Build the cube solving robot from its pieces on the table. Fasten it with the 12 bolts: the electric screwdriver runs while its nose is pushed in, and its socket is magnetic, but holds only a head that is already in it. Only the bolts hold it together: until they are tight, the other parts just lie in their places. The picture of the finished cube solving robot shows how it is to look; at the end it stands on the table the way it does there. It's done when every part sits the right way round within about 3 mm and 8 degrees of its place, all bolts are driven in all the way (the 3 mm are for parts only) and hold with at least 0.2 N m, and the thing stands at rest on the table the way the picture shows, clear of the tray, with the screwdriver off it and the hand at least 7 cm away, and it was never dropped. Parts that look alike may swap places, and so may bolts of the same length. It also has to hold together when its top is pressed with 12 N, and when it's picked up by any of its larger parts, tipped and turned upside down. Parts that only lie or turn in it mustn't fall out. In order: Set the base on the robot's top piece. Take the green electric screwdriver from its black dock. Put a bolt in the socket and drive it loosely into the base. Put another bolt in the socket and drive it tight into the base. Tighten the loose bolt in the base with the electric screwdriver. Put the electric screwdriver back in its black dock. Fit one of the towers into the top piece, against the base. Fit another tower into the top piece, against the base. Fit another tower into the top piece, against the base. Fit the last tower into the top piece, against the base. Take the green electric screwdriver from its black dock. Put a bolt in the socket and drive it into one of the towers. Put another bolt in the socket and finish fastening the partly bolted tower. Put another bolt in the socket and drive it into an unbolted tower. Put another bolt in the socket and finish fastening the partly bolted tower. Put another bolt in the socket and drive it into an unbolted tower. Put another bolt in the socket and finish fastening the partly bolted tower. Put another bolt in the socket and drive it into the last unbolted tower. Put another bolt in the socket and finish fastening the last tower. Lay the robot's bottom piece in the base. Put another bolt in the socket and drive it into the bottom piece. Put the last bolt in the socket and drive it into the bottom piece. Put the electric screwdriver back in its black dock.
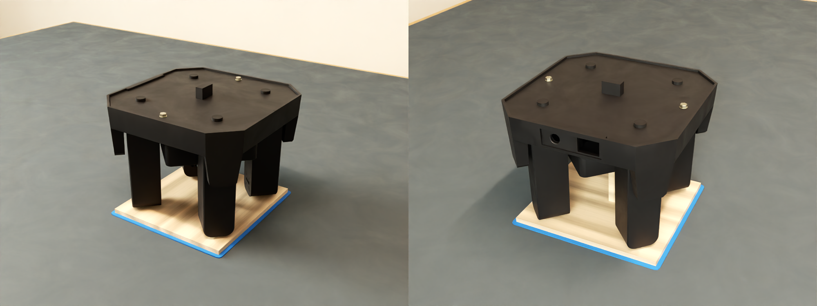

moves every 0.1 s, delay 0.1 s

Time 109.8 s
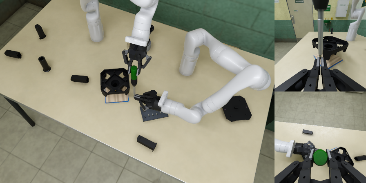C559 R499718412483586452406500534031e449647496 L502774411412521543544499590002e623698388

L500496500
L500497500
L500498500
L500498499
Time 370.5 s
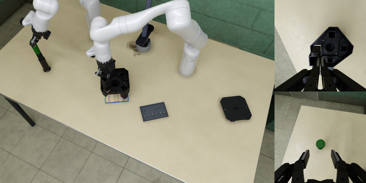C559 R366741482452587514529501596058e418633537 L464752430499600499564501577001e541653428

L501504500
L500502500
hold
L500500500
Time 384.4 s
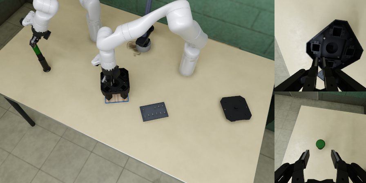C559 R366741482452587514529501596058e418633537 L471762428499600499546501589010e544652427

L524497487500470500500
L524501488500469500500
L525504487501469500500
L524507487501469500500
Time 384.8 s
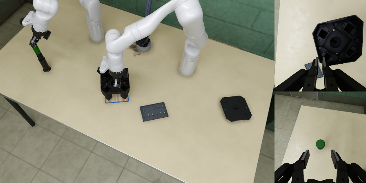C559 R366741482452587514529501596058e418633537 L483762421499600499495501600010e551647431

L523508487500468500500
L523510488500469500500
L523510488500469500500
L524511487500469500500
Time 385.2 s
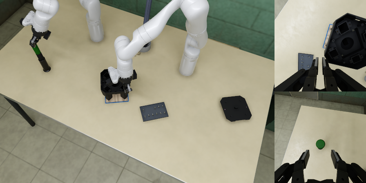C559 R366741482452587514529501596058e418633537 L492766417500600500455500589010e555644435

L522511488500469500500
L522512489500469500500
L521512490500469500500
L520513489500469500503
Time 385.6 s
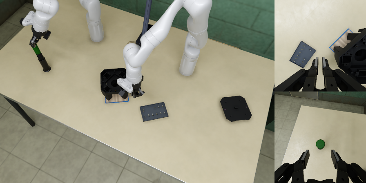C559 R366741482452587514529501596058e418633537 L501771412500600500419500559010e557642437

L520515488500469500500e501501498
L520516489500469500500
L519517489500468500494
L518520490500470500500
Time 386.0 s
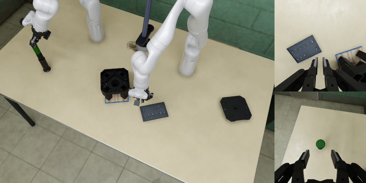C559 R366741482452587514529501596058e418633537 L509778407499600500401499515013e557643436

L518525489500474499500
L518530491500479499500
L516533493500486500500
L512531495499492500500
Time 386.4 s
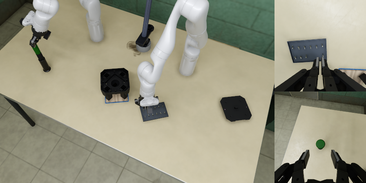C559 R366741482452587514529501596058e418633537 L517791403500600501402500483005e553647430

L508524497
L502516499
L501509499500500500500
L500504499
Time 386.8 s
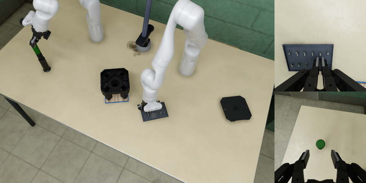C559 R366741482452587514529501596058e418633537 L519799402500600500402501480005e549651426

hold
hold
L500500500
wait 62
R497504501 L500502500
R494508502 L501503500
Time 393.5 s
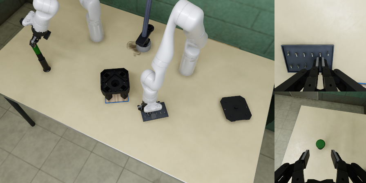C559 R366741481452587514529501596058e417633537 L519799402500600500402500480005e549651426

R491515504 L501504500
R488519504500500500494 L500504499
R487522505 L500505499
R489521504 L500505500
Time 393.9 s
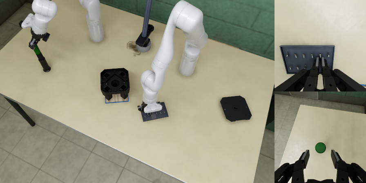C559 R362748483453587514529500596053e413634534 L519801402500600500402500479005e548652424

R492515502 L500504500
R495509502 L500503500
R498503500
hold
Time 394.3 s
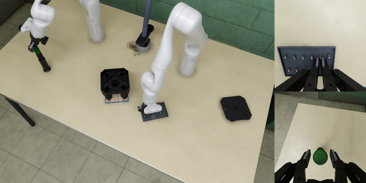C559 R359754484453587514529500596052e411635532 L519802401500600500402500480005e547653424

hold
R500500500500500500460
R500500500500500500460
R500500500500500500460
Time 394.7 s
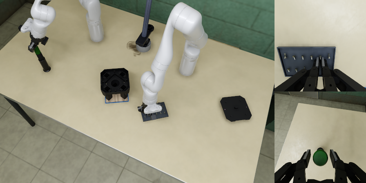C559 R359754484453587514529500596036e411635532 L519802401500600500402500480005e547653424

R500500500500500500460
R500500500500499500469
hold
hold
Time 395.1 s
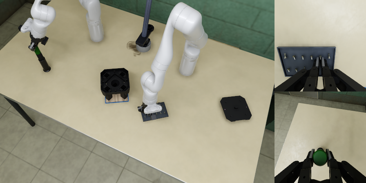C559 R359754484452587514528500596030e411635532 L519802401500600500402500480005e547653424

hold
L500500500500500500495
hold
hold
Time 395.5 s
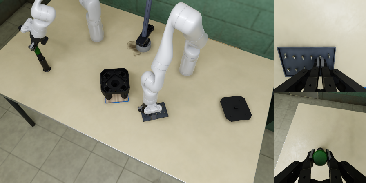C559 R359754484452587514528500596030e411635532 L519802402500600500402500480002e547653424

hold
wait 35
R500499500 L500499500
R500496500 L500497500
R500490500 L499493499
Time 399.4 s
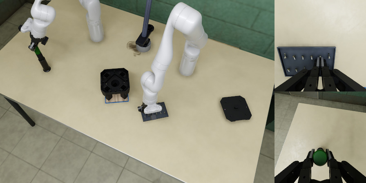C559 R359754484452587514528500596030e411635532 L519802402500600500402500480002e548652424

R500482500 L499488499500502501500
R501474499 L499484500501505503500
R500466499 L500484502502508505500
R500459499 L499487502503512507500
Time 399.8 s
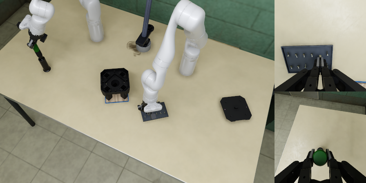C559 R359745484453587514528500596030e416633537 L519797402498600501401498485002e554649425

R502455499500501500500 L497491501504515509500
R506453497 L497494501504517511500
R512455494500500500500 L497495502503518512500e545507477
R520460490500498500500 L497495503502519513500
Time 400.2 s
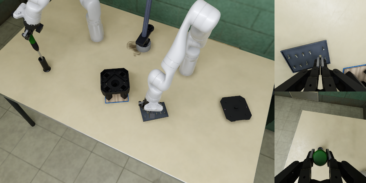C559 R361726483453587514529500596030e422631543 L518793402485599507401485507002e570650419

R529467485501494499500 L497495502502519514500
R536475480501491497500 L496496502501519515500
R541482477501487496500 L496496503501520516500
R543485476501484496500 L496495503500521517500
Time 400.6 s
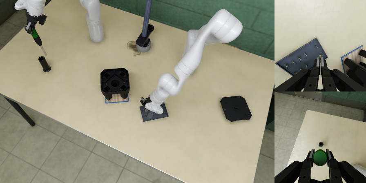C559 R374713476455589509518499598030e426631545 L516790403469594515413466535002e589656410

R544488477500483495500 L496494502498520518500
R543490477500483495500 L495494503497520518500
R544491476500482496500 L495494503496520519500
R546492476500482496500 L495494502495520521500
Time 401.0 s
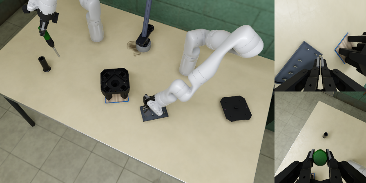C559 R393708466459591499492498600030e427631545 L514788404452585523438449560002e611669401

R547494477500482496500 L495494503493520522500
R546495476499481497500 L494494503492520523500
R546495476499481498500 L494494503491519523500
R546496477499481498500 L495494503491517524500
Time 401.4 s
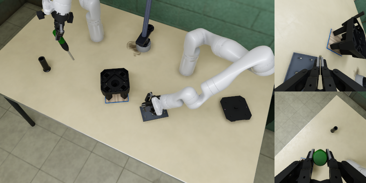C559 R413706456465593488465499594030e427631542 L512785405435570531477444579002e632693395

R546496477499481499500 L495494504490516524500
R547496476498482499500 L494493503488515524500
R547497475498482499500 L494493503487514525500
R546497475497481500500 L494494504487512525500
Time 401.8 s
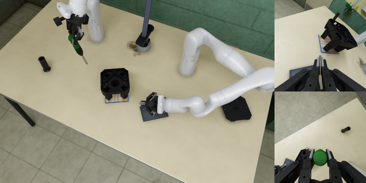C559 R433705445472593477441501580030e426632535 L510782407422550538516458589002e647724395

R546498476497481501500 L494494504487511525500
R547500477496481501500 L493493504487509524500
R547502477497482502500e501506474 L491492505488507521500
R548501476496482502500 L488491507491505516500
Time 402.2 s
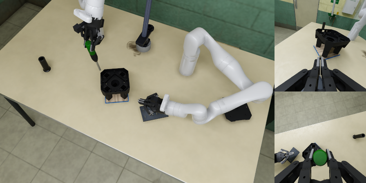C559 R453705435478591466420503560030e426634525 L507779408414528542540487591002e650754399

R547503476496482503500 L489490506494503510500
R546505476496483503500 L491491505497501505500
R545506476496486502500 L493494504499500502500
R545507477497488502500 L495497502
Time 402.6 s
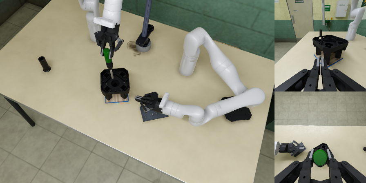C559 R476707423484588456407502536030e431638512 L502775411412520544544500590002e647760399

R544511478498492502500 L498499501
R541516479498496501500
R534518482
R526518486
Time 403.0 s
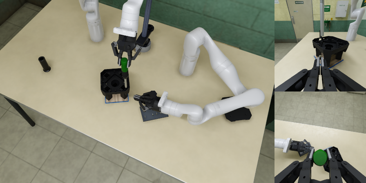C559 R492712415486587453404500529030e442645498 L502775411412520544544500590002e647760399

R517515491 L500499500
R509510496
R503503498
hold
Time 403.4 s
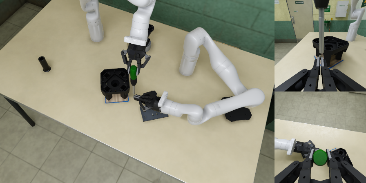C559 R499718412486587452404501529030e445648494 L502775411412520543544500590002e647760399

hold
hold
R500499501
hold
hold
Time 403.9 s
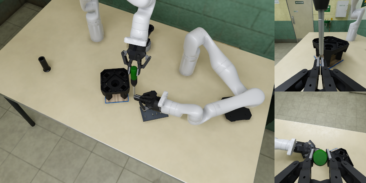C559 R499718412487587452404501529030e445648494 L502775411412520543544500590002e647760398

R500499500
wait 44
L500499501
hold
L500498502
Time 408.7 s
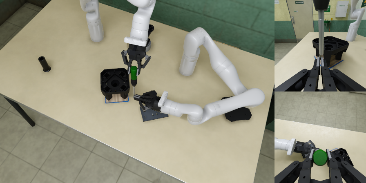C559 R499718411487587452404501529030e445648494 L502774411412520543544500590002e647759398

L500497501
L500497501
L500497500
L500497501
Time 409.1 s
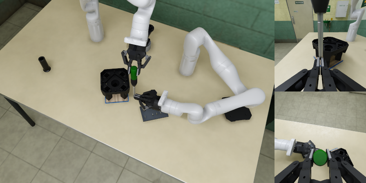C559 R499718411487587452404501529030e445648494 L502773412412520543544500590002e647758398

hold
L500498500
hold
hold
hold
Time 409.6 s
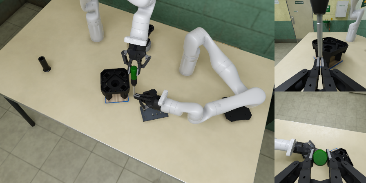C559 R499718412486587452404501529030e445648494 L502773412412520543544500590002e647758398

hold
hold
hold
hold
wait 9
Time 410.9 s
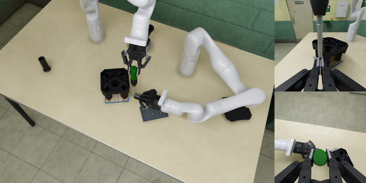C559 R499718411486587452404501529030e445648494 L502773412412520543544500590002e647758398

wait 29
R500499500500501500500
R500500500500504500500
R500500500501505500500
R500500500500505500500
R500500501500500500500
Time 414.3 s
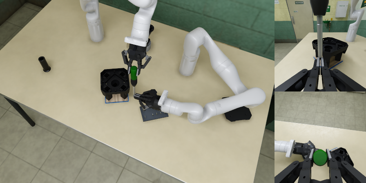C559 R499718411484587453406501534030e447649494 L502773412412520544544500590002e647758398

R501500500500493500500
R500500500501488499500
R500500500501486499500
R501500501500487500500
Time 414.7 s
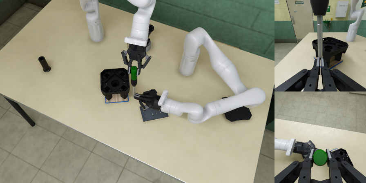C559 R499718411489587451403501523030e442647496 L502773412412520543544500590002e647758398

R501500500500489500500
R500500500501493500500
hold
hold
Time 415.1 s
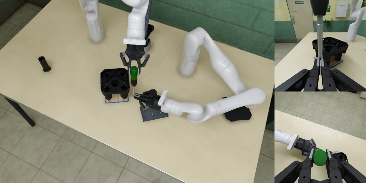C559 R499718411496587451400501509030e438646496 L502773412412520543544500590001e647758398

hold
hold
Re504496506
hold
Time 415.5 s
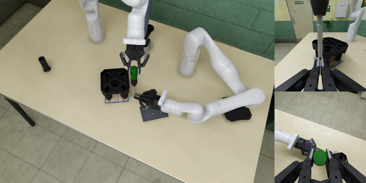C559 R499718411496587450400501509030e439646497 L502773412412520544544500590001e647758398

L500499500
hold
hold
hold
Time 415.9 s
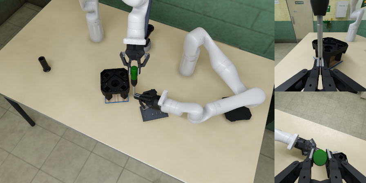C559 R499718411496587450400500509030e440645498 L502773412412520543544500590001e647758398

hold
hold
hold
hold
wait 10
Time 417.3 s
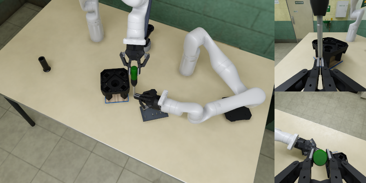C559 R499718411496587450400501509030e440645498 L502773412412520543544500590002e647758398

hold
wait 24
L500500500500500500514
L500500500500500500504
hold
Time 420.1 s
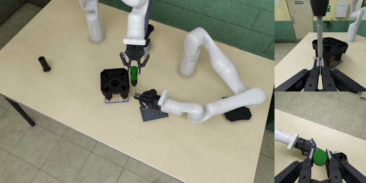C559 R499719411496587450400500509030e440645498 L502773412412520543544500590004e647758398

hold
hold
hold
hold
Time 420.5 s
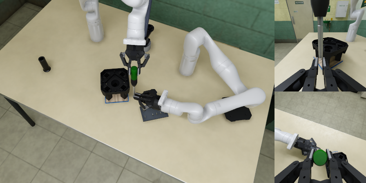C559 R499719411496587451400500509030e440646498 L502773412412520543544500590010e647758398

L502501499
L504501498
L509502495499501499500e505503505
L515503494496501498500
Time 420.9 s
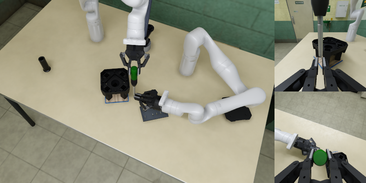C559 R499719411496587451400501509030e440645498 L504773411413521544545500589010e648759399

R499496502 L519505493491502496500
R497492505 L519507494486504493500
R493486513500501500500 L517508495481505490500
R489484522500502500500 L515508497476507488500
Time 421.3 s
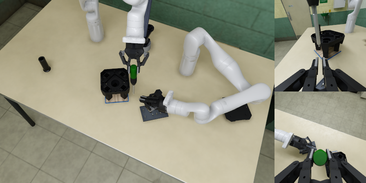C559 R498716414495587451400500510030e439644501 L512776408417537542549513586010e652746400

R486484532499504499500 L513509499475509486500
R483487541500505500500 L512510498475510485500
R480493546500506500500 L512511500476512485500
R480497547500506500500 L512511499477513485500
